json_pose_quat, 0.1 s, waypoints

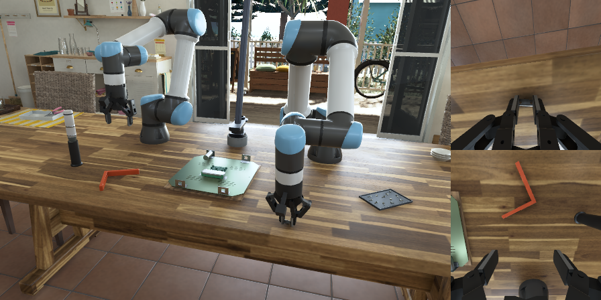R 419 -381 962, 0 -1 -100, 0 -100 1, 85. L 651 309 790, -20 4 -98, -15 -99 -1, 22. Camera 1522 347 1338, -90 -24 -37, -26 96 1
{"right": {"position": [0.419, -0.381, 0.962], "rotation": [0.003, 1.000, 0.000, -0.001], "gripper": 0.085}, "left": {"position": [0.651, 0.309, 0.790], "rotation": [0.012, -0.992, 0.072, 0.099], "gripper": 0.022}}

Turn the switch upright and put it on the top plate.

{"right": {"position": [0.419, -0.380, 0.962], "rotation": [0.003, 1.000, -0.004, 0.002]}, "left": {"position": [0.649, 0.308, 0.826], "rotation": [-0.044, -0.992, 0.098, 0.062], "gripper": 0.011}}
